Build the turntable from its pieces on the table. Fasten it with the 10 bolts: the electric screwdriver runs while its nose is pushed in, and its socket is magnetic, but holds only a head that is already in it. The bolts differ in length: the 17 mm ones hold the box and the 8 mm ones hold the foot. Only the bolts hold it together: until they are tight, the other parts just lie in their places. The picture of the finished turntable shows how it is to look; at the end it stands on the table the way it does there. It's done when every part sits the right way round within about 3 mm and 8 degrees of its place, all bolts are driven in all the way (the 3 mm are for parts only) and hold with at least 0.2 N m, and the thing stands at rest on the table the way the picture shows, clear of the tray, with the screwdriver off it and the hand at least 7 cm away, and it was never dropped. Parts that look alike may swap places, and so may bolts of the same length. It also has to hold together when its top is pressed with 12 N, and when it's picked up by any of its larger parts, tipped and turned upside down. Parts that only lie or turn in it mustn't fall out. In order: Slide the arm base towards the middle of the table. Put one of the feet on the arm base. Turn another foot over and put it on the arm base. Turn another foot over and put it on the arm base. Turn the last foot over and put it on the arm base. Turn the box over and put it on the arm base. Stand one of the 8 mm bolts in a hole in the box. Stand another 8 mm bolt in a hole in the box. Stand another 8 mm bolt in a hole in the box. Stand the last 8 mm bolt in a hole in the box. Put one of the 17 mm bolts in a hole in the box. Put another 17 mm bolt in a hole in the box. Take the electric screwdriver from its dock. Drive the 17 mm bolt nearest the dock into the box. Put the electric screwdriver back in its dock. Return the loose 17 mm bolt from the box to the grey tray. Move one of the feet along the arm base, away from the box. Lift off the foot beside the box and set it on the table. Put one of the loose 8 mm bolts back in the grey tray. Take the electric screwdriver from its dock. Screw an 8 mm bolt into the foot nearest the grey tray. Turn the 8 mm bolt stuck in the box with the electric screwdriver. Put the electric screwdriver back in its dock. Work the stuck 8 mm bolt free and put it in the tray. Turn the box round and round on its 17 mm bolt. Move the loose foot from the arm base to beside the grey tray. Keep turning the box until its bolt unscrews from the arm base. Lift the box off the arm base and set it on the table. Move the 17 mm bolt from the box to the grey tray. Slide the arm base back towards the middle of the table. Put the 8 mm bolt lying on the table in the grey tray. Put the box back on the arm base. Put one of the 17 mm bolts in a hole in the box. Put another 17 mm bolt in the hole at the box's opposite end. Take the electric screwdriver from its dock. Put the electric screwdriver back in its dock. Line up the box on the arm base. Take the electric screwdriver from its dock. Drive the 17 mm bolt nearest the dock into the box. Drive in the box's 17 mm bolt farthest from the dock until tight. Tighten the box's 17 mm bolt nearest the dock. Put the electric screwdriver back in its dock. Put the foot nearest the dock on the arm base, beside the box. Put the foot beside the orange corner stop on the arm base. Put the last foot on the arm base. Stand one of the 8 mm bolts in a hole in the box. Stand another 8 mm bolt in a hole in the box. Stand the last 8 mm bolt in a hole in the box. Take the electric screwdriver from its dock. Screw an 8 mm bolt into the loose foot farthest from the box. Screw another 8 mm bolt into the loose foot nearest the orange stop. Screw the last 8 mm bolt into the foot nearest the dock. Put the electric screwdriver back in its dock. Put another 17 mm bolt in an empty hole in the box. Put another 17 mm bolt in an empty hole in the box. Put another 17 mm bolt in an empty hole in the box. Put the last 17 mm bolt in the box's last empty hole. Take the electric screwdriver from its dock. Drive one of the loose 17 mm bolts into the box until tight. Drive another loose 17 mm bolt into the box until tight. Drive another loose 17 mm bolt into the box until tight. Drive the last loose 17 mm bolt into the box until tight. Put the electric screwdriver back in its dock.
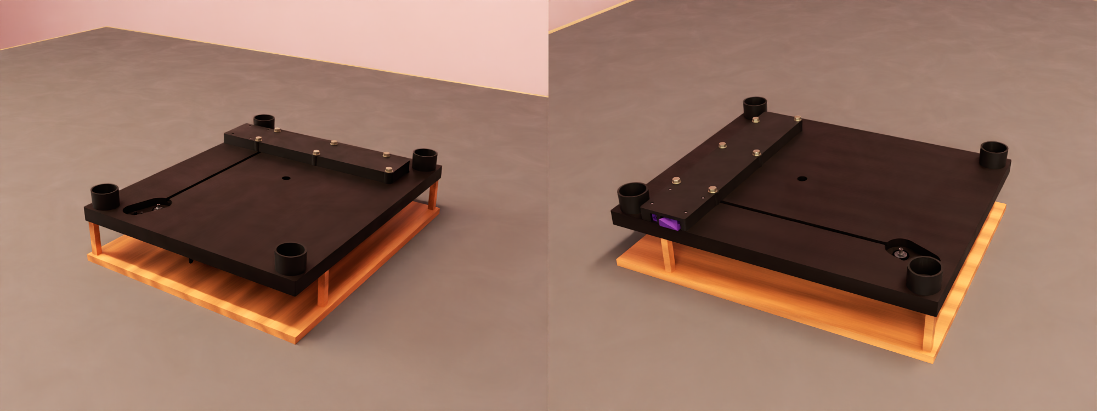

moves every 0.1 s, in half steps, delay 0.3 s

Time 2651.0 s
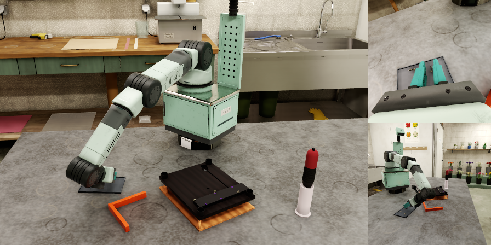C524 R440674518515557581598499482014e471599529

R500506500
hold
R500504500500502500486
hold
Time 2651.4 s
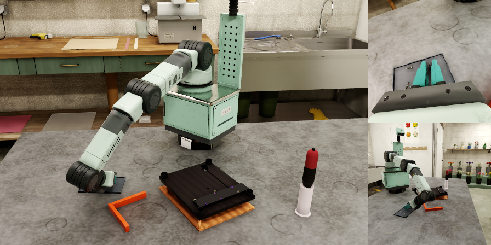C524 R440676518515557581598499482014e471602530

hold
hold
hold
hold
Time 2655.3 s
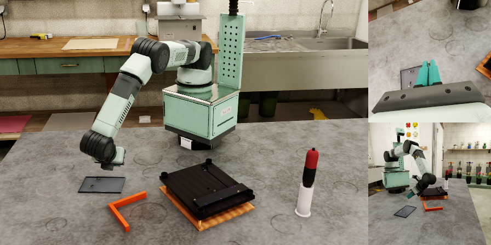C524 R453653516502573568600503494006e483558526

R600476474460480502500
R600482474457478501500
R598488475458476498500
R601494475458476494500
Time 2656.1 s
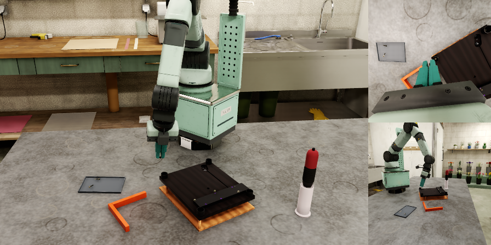C524 R491646506489598519598507521006e507522542

R596502471461478483500
R599502472464478481500
R598506470468480479500
R598512470469482478500
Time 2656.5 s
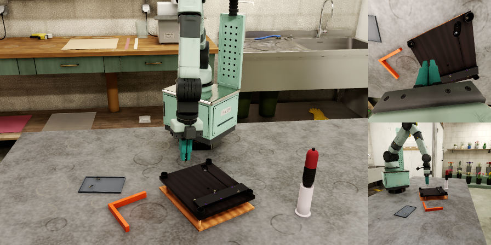C524 R511646501499599489594505534006e511516547

R597520473475484480500
R587530476479486482500
R573540479482488485500
R549544486490492490500
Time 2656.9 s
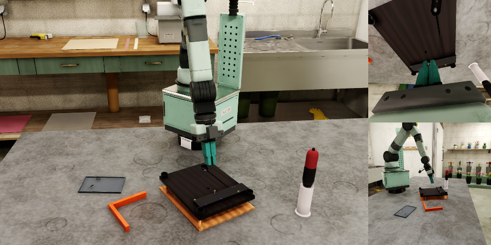C524 R534649494517593468588500547006e510519544

R528540493494496494500
R510522497496498497500
R502508499
hold
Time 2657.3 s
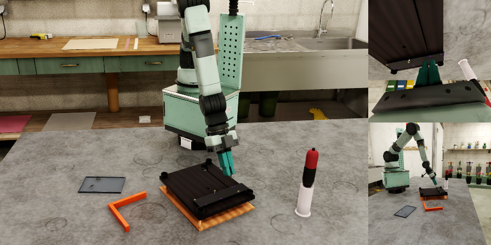C524 R543657492525589462586498551006e512527537

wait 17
R500502500
R500510500
R500518500497500499500
R500518500
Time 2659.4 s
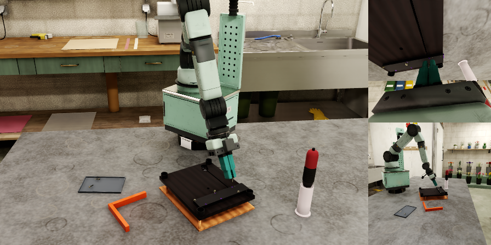C524 R543657492525589462586498551006e512528536

R501516502
R500512500
hold
R500502500
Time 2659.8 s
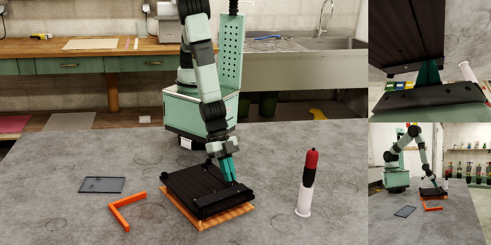C524 R543661492525588461586498551006e512531533

hold
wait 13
R500500500499502503500
R500502500498504505500
R500504500
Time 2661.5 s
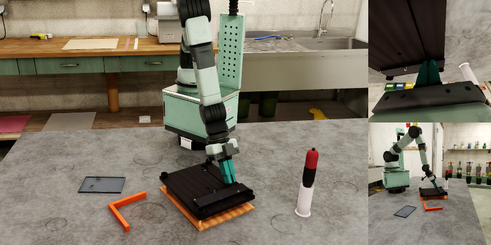C524 R543662492525588461586498551006e512532533

R500504500
R500504500
R500504500
hold
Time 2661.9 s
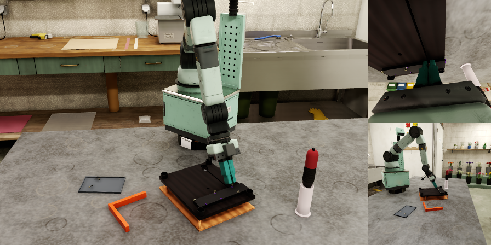C524 R543663492522589460587501550006e516532533

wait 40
R500502500
R500506500
R500508500
hold
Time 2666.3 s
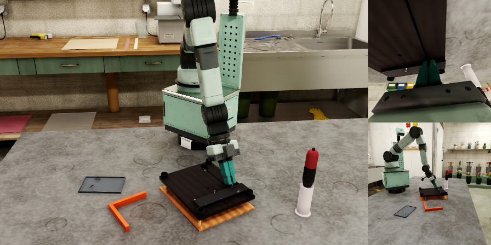C524 R543663492522589460587501550006e516532533

R500502500
R500500500500500500514
R500500500500500500505
hold
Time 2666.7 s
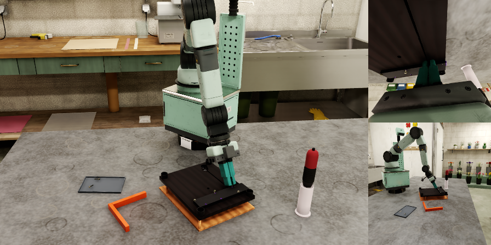C524 R543664492522589460587501550006e516533532

hold
hold
hold
hold
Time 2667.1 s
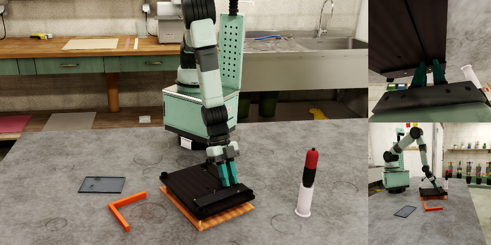C524 R543664492522589460587501550011e516533532

hold
hold
R500496500
R500492500
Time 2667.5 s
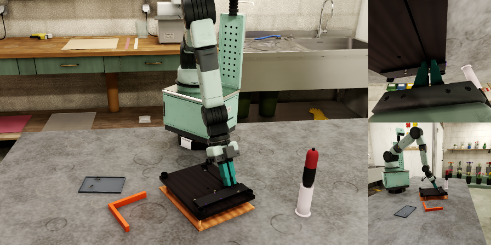C524 R543664492522589460587501550011e516533532

R500486500
R500482500
R502478499
R500476500
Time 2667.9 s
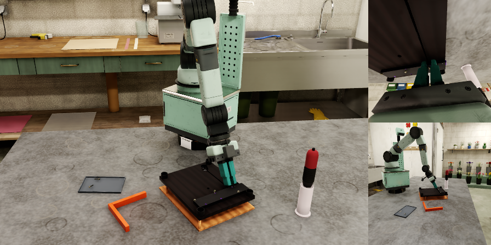C524 R543663492522589460587501550011e516532533

R486472503507502501500
R466470505515504503521
R439480509529508507500
R415496516540512510500
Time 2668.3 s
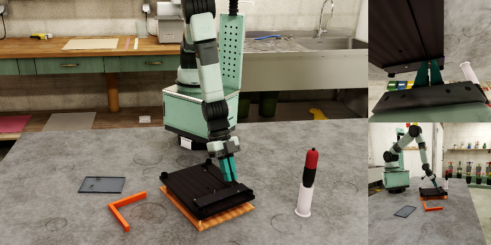C524 R542658493522589461587500549011e514528536

R401506519551516513500
R400510517554518515500
R400510517555522517500
R400510517555522520500
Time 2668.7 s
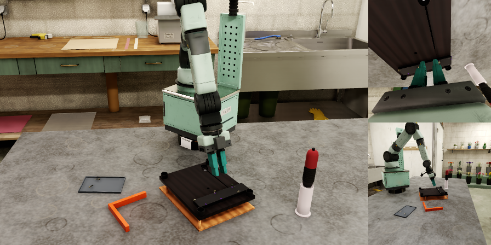C524 R529655495515597480590495543032e506525539

R398510518551524522500
R400510517547526522500
R400512517542526522500
R400514515535526522500
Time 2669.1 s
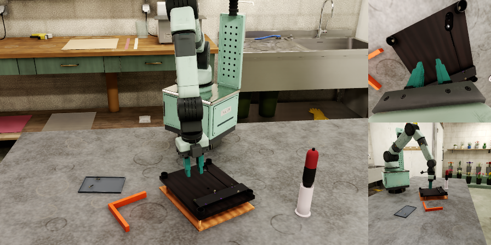C524 R506657499502598521597493524032e503533533

R399516516528526521500
R400516515520526519500
R399516516512528516500
R401516516503526514500
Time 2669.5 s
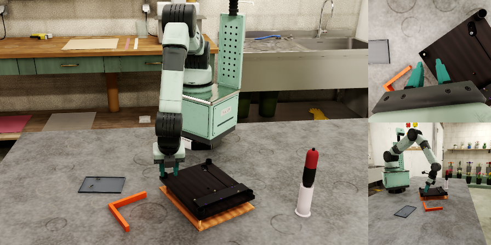C524 R488659502495590544600502507032e500545527

R400516515496526509500
R399518516488526507500
R399516516482526505500
R397518517478524501500
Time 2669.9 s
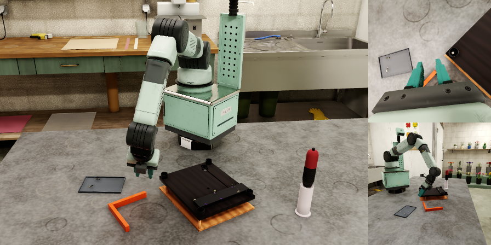C524 R467663505495586551598513488032e490552526

R399518516476522498500
R397520517473522497500
R409520514474520494500
R417520512476516495500
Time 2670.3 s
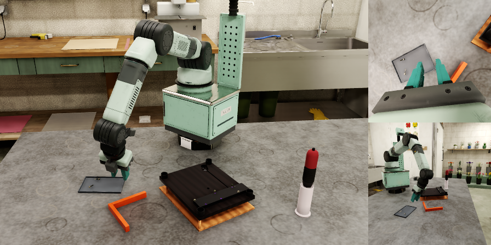C524 R446666508502592540594512469032e475553532

R437524510482512496500
R464528504487506498500
R483522503
hold
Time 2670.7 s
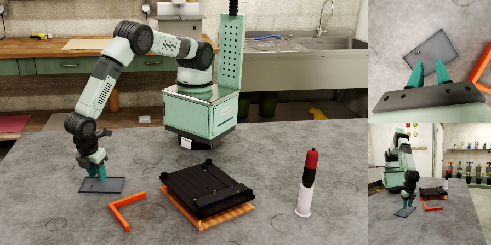C524 R426671511510597522589501454032e460556540

hold
hold
hold
hold
